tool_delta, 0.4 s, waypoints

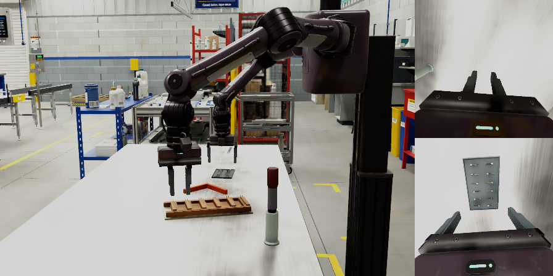R 65 492 2019, 0 100 0, 99 0 -13, 110. L -77 359 1138, 0 100 0, -98 0 -18, 31. Base. Camera 1336, 0 19 98, 100 1 0

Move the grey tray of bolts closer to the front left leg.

R553502516501500504500 L500500500 B500500500
